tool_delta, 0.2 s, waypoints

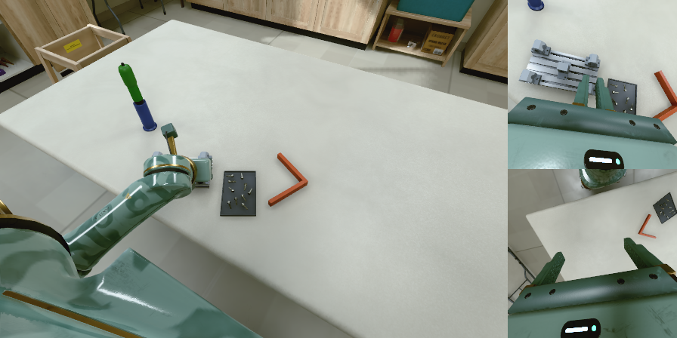R 309 136 94, 0 100 1, -87 0 50, 110. L -149 498 401, 0 70 71, 100 -1 0, 14. Base. Camera 603, 0 79 61, 100 0 0

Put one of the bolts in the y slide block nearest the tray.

R500500500 L504499497500500500500
